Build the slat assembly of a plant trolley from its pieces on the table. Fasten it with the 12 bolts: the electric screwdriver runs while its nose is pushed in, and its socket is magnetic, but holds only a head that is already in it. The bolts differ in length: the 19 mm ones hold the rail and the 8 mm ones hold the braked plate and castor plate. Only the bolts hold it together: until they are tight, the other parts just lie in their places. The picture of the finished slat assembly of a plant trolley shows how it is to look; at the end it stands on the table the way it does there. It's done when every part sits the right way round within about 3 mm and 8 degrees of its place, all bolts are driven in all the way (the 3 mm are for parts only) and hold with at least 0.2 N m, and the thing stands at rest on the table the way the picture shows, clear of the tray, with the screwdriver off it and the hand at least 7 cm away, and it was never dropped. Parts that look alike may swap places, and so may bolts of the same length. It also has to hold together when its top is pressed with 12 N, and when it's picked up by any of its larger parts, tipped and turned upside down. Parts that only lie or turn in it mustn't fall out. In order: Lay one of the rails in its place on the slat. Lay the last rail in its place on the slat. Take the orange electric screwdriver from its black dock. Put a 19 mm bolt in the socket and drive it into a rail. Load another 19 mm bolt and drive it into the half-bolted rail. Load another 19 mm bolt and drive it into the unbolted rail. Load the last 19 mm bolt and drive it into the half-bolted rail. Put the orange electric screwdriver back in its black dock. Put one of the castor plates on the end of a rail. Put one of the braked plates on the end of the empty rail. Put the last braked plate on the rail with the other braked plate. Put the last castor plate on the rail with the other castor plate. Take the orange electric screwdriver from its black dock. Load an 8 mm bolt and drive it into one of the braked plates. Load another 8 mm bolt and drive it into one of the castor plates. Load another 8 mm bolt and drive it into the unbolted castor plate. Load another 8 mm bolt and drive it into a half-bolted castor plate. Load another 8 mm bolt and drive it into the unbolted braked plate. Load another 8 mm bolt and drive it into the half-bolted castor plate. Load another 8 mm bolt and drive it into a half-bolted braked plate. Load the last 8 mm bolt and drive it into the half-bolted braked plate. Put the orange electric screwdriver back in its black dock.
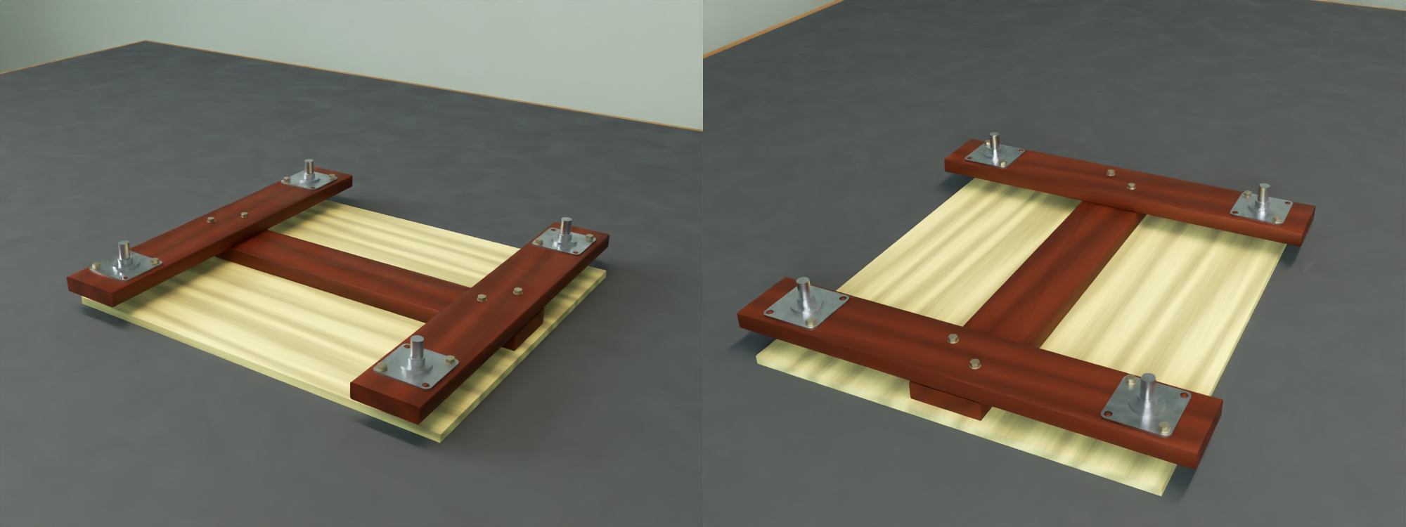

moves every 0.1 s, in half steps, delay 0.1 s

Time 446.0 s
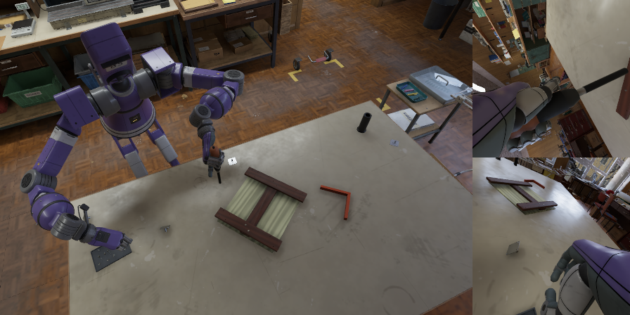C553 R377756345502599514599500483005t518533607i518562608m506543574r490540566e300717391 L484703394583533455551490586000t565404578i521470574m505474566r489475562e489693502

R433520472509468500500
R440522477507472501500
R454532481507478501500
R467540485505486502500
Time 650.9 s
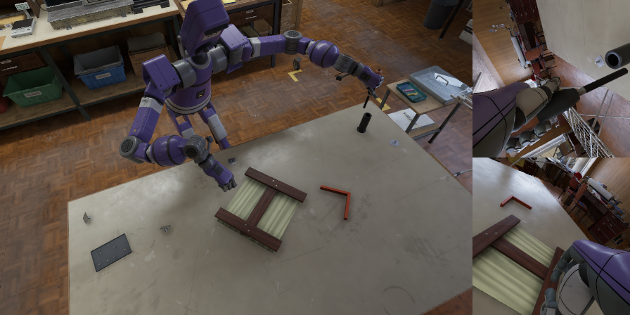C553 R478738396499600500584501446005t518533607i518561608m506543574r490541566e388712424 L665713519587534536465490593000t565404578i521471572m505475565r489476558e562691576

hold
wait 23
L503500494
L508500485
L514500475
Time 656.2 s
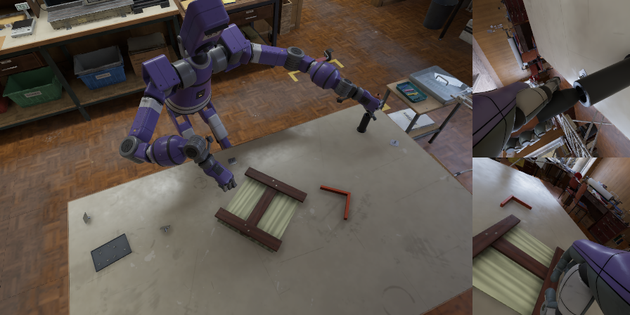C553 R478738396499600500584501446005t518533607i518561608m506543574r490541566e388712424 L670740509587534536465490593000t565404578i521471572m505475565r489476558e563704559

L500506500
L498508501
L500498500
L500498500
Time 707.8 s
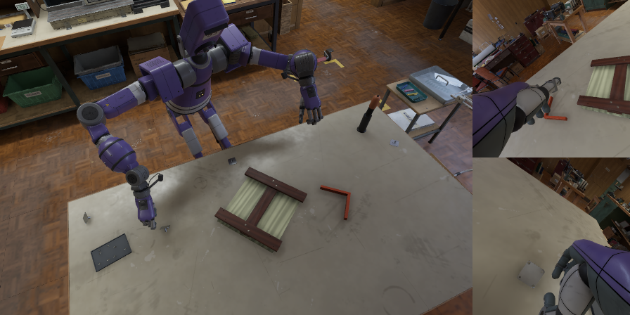C553 R402769373500600500517500401014t517526606i518568608m506543574r490541566e351684444 L564707458500600501470499596000t565404580i523419605m505416611r487421606e563701542

R536518474
R529518478498498501500
R519518488
R508520498
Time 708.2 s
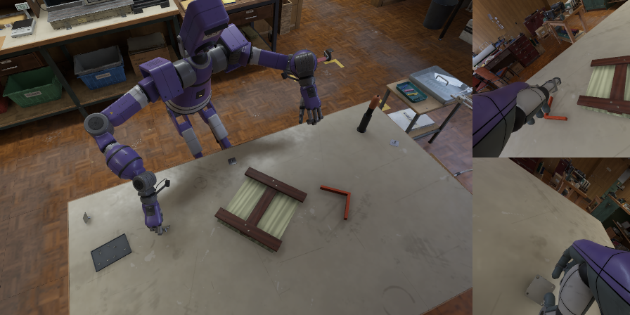C553 R409772368499600500517500401014t517526606i518568608m506543574r490541566e354696441 L564707458500600501470499596000t565404580i523419605m505416611r487421606e563701542

R500522504
R498520505
R498516505
R500512504
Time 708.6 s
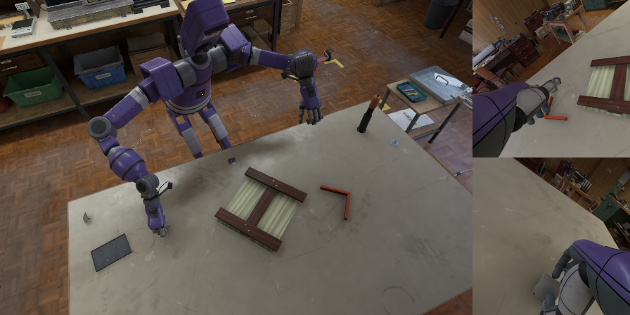C553 R410777369499600500517500402014t517526606i518568608m506543574r490541566e355699441 L564707458500600501470499596000t565404580i523419605m505416611r487421606e563701542

R499504507t500503499i500497499m500500499r500500499
R497494508t500505498i500495498m501500497r500500497
R496488509t501507498i501493498
R494488510t501504499i501496499m500500497r500500497
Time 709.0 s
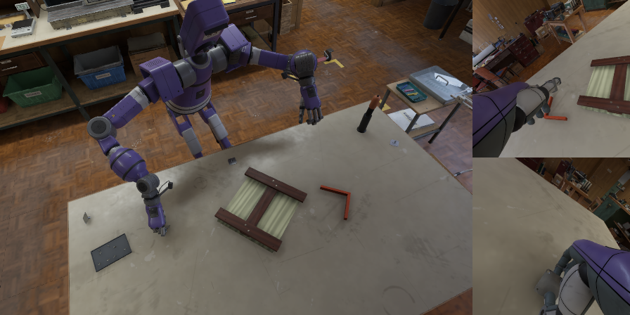C553 R410778370499600499518500402011t517529606i518565607m506543573r490541565e355698441 L564707458500600501470499596000t565404580i523419605m505416611r487421606e563701542

R490490512t501504499i501496499m500500497r500500497
R488492511t500502500m500500497
R488496511t500503499i500497499m500500497r500500497
R489498513t500502500i500498500m500500497r500501497
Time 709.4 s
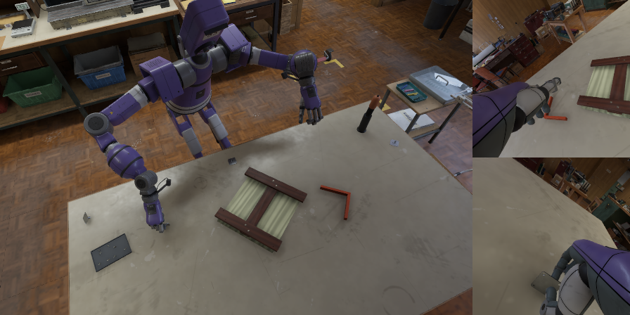C553 R408775372499600499517499402003t518534604i519560606m506543569r490541561e353694442 L564707458500600501470499596000t565404580i523419605m505416611r487421606e563701542

R489502513t500504500i500497500m500500497
R490506512t500503500i500497500r500500498
R495512507t500501500i500499500m500500501r500499500
R499514503t500497501i500503501m500501504r500499505
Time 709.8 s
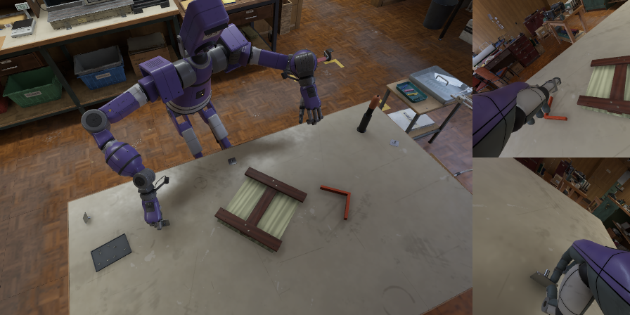C553 R406776375499600499517499402000t518538604i519557606m507543566r490542558e352690443 L564707458500600501470499596000t565404580i523419605m505416611r487421606e563701542

R502518499t499489502i498511502m500500504r500499508
R502520499t499494502i499504502r500499506
R500518500t500492502i499507501m500500505r500500504
R498512501t500497500i500502500
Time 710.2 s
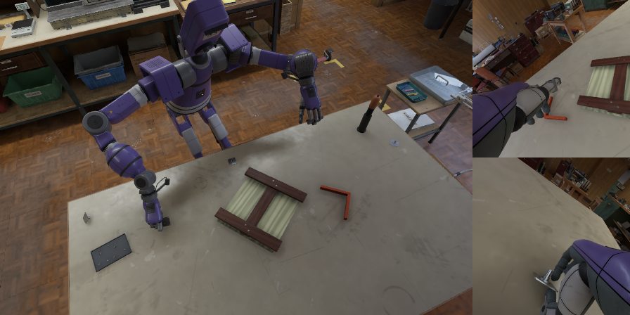C553 R406779375499600500517500402008t517530606i518564607m507543570r490540565e353693442 L564707458500600501470499596000t565404580i523419605m505416611r487421606e563701542

R498508505t499492501i499508500
R499502507t497490500i498511500
R501488506t498490500
R501474502t500499499i500501500
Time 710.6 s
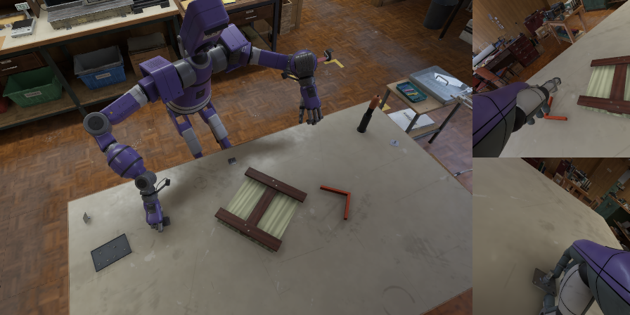C553 R406781376499600499517500402020t516523607i517571608m507543574r490540566e353694443 L564707458500600501470499596000t565404580i523419605m505416611r487421606e563701542

R500468500500496500500t501498500i500502500
R499468498500492500500t501500500i500500499
R500478496500484500500t500498500i500501500
R499488494503474501500t500501500i500498500
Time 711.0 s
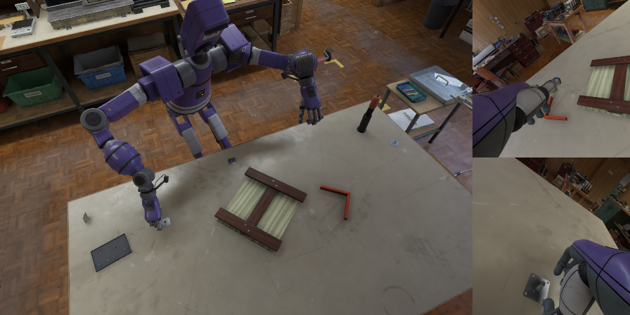C553 R406775376499600499520499402026t516519607i516576608m507544574r490540566e352688443 L564707458500600501470499596000t565404580i523419605m505416611r487421606e563701542

R498494492503468501500t500503500i500498500r500500499
R497494490500464500500t500505499i500495499m500500497r500500497
R497494490500462500500t501507498i501494498
R497494490500460500500t500505499m500500497r500500497
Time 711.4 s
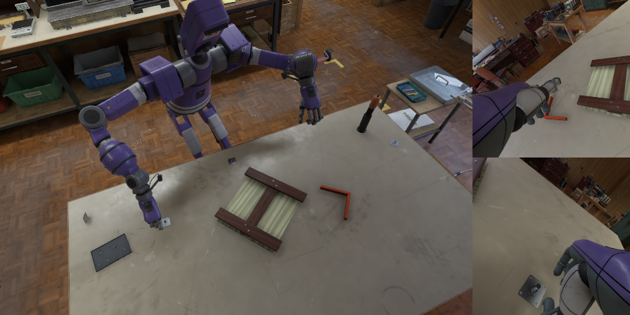C553 R405773375499600500541501409023t516521607i517573607m507544573r490540565e351686443 L564707458500600501470499596000t565404580i523419605m505416611r487421606e563701542

R499494489500460500500t500505499i500496499m500500497r500500497
R499496489500462500500t500503500i500498500m500500497r500500497
R501494488500462500500t501504499i501497500m500500497r500500497
R501494488499462498500t501502500i500498500m500500497r500501497
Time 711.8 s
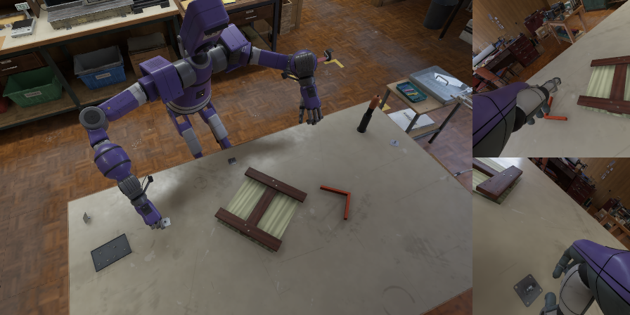C553 R405772373499600500563501422014t516527605i517568606m507544570r490540562e352688443 L564707458500600501470499596000t565404580i523419605m505416611r487421606e563701542

R500494491499464498500t500497501i499502502m500500506r500500504
R501496493500470500500t500497502i499502502r500500507
R500496496500478500500t500497501r500499506
R500496496500482500500r500500503
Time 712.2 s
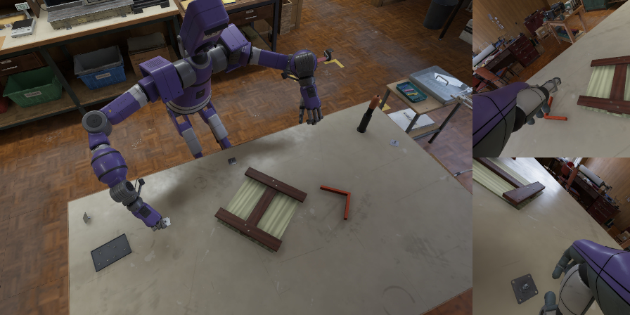C553 R405771371499600500583500443014t517527606i517568607m507543572r490540563e353693442 L564707458500600501470499596000t565404580i523419605m505416611r487421606e563701542

R498498496500488500500e506506495
R499500498500492500500
R499498498
hold
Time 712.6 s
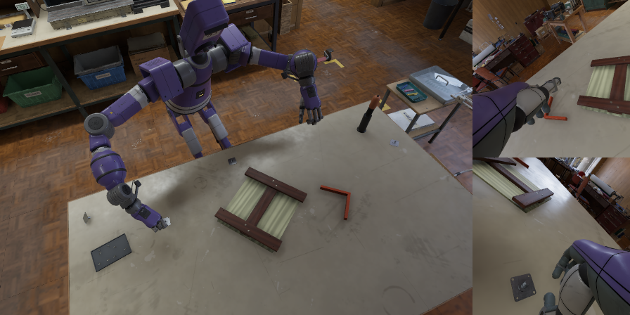C553 R405770370500600500588500452015t517526606i517568608m507544574r490540566e354695441 L564707458500600501470499596000t565404580i523419605m505416611r487421606e563701542

hold
hold
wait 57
R503504505t500502500i500498500r500500499
R508508511t500504499i501496499m500500497r500500497
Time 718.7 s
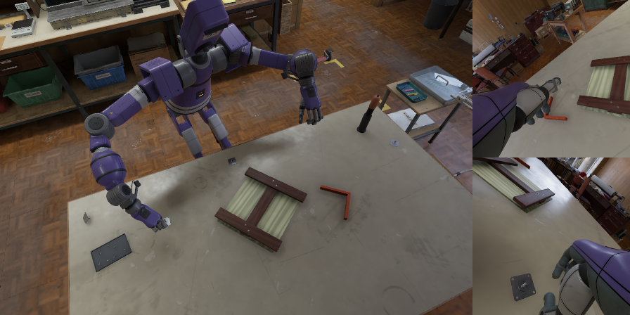C553 R405770370500600500588500452015t517526606i517568608m507544574r490540566e354695441 L564707458500600501470499596000t565404580i523419605m505416611r487421606e563701542

R513512520500498500500t500504499
R519516528t500504499i500496499m500500497r500500497
R518520529i500498499m500500497r500500497
R511522521t500498501i500502501m500500503r500500503
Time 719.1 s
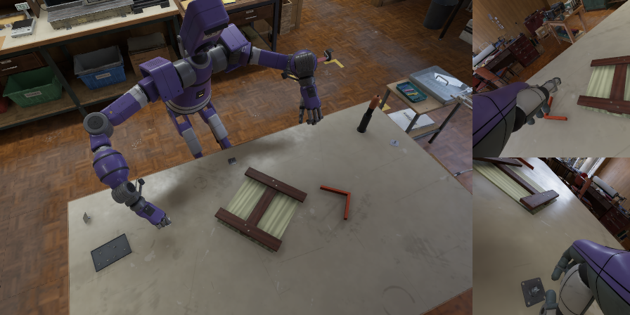C553 R408773375500600500588500453008t517531605i518563607m507544571r490540563e354694441 L564707458500600501470499596000t565404580i523419605m505416611r487421606e563701542

R506520511
R503522505
R498520501
R498518501
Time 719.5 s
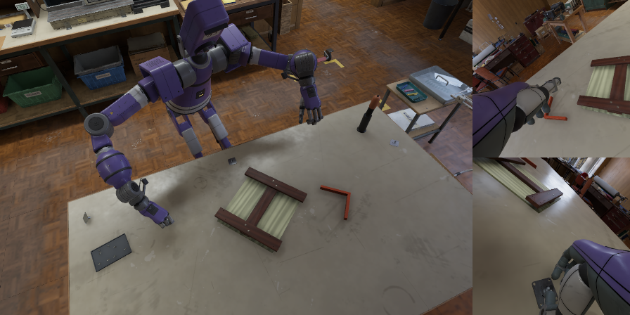C553 R409777377500600500588500453011t517528606i518566608m507544574r490540566e354695442 L564707458500600501470499596000t565404580i523419605m505416611r487421606e563701542

R500514500
R500512500
R500508500
hold
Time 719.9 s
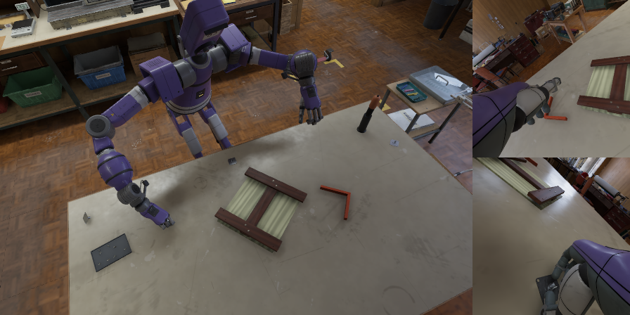C553 R409781377500600500588500453012t517528606i518566608m507544574r490540566e354697442 L564707458500600501470499596000t565404580i523419605m505416611r487421606e563701542

hold
Rt500503500i500497500
Rt500505500i500495500
hold
Rt500501499i500499499
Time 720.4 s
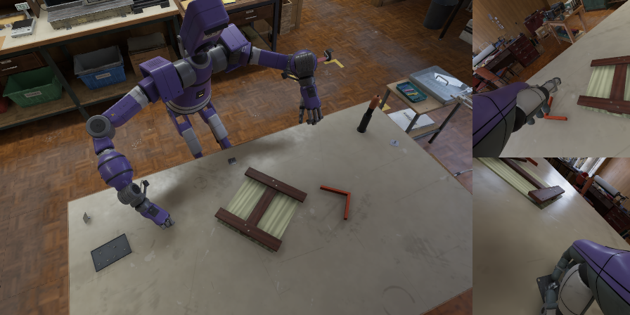C553 R409781377500600500588500453007t517531606i518562608m507544574r490540566e354697442 L564707458500600501470499596000t565404580i523419605m505416611r487421606e563701542

Rt501502498i501497498m500500497r500500497
Rt501503498i501497498
Rm500500497r500500497
Rt500503500i500497500m500500497r500500497
Rt500501501i500499501m500500497r500500497
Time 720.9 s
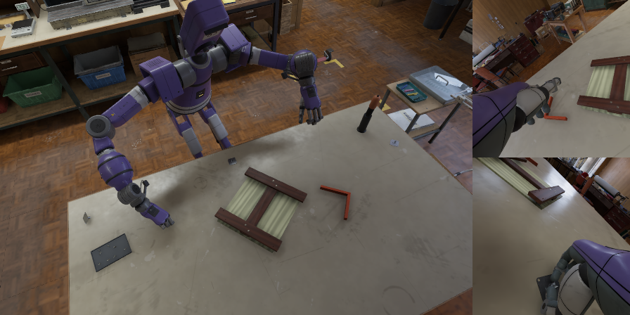C553 R409781377500600500588500453002t518535604i519559606m507544571r490540563e354697442 L564707458500600501470499596000t565404580i523419605m505416611r487421606e563701542

Rt500502500i500498500m500500497r500500497
Rm500500497r500500497
Rt500503499i500497499m500500497
Rm500500497r500501498
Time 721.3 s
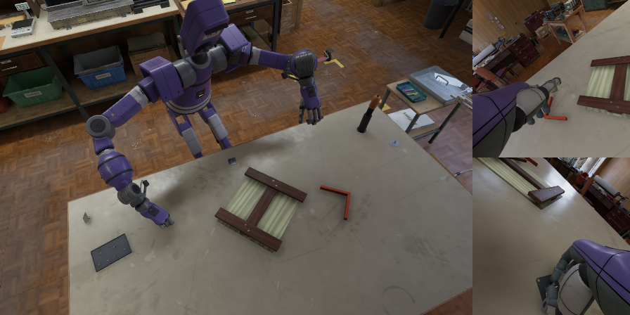C553 R409781377500600500588500453000t518536605i519558607m507544567r490540559e354697442 L564707458500600501470499596000t565404580i523419605m505416611r487421606e563701542

Ri501496499m500500497r500501498
Rt500503499m500501498
Rm500501498r500501499
hold
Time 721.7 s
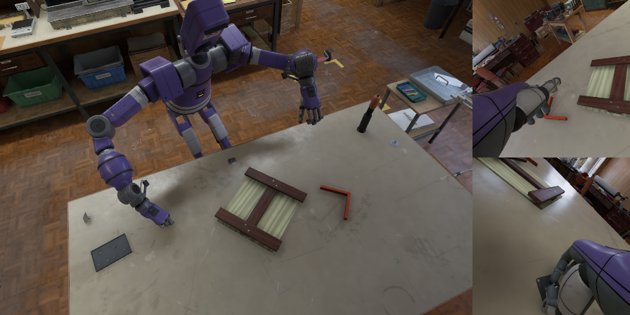C553 R409781377500600500588500453000t518536605i519558607m507544563r490541557e354697442 L564707458500600501470499596000t565404580i523419605m505416611r487421606e563701542

Rr500501499
Rr500501499
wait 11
R500494500
R500484500
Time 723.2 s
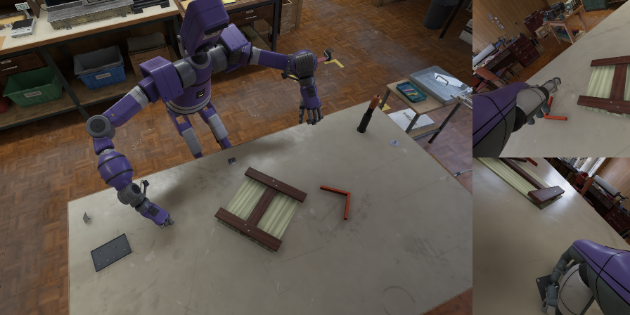C553 R409781377500600500588500453000t518536605i519558607m507545563r490543556e354697442 L564707458500600501470499596000t565404580i523419605m505416611r487421606e563701542

R502468499t500504499i500496498
R504454498
R512438501502502499500
R521422500502506499500
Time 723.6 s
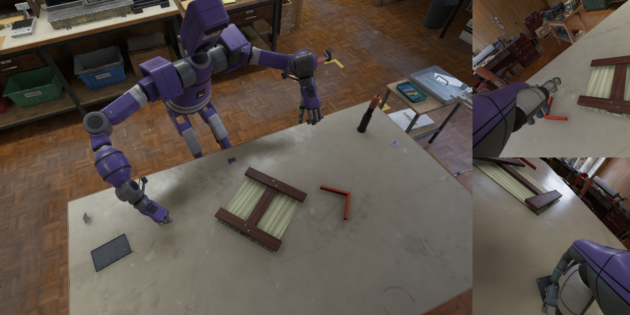C553 R410773377500600500588500453000t518536606i518558607m507545563r490543556e353693442 L564707458500600501470499596000t565404580i523419605m505416611r487421606e563701542

R539428502500516500500
R561446504500528500500
R575472506500534500500
R582488502500538500500
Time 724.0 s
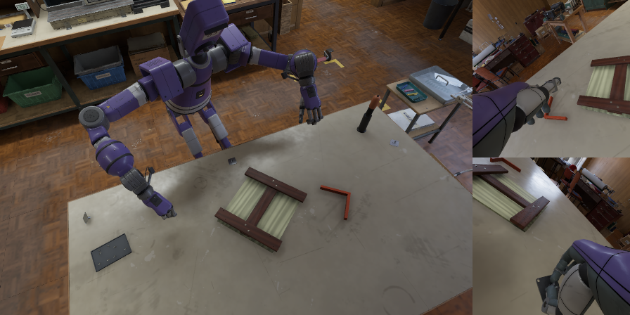C553 R419760377499600500580501441000t518536606i518558607m507545563r490543556e352687442 L564707458500600501470499596000t565404580i523419605m505416611r487421606e563701542

R582496502498540501500
R582498502497540499500
R582500502497540499500e551572473
R585502503497540499500
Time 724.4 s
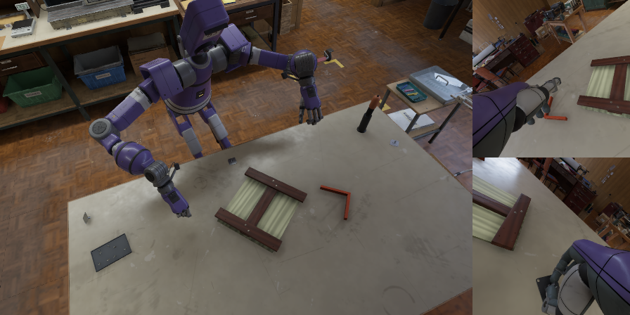C553 R435759378499600499563500423000t518536606i518558607m507545563r490543556e358700439 L564707458500600501470499596000t565404580i523419605m505416611r487421606e563701542

R585502503496540502500
R582502502496538502500
R578508502498534501500 L500500500
R573518502498530501500
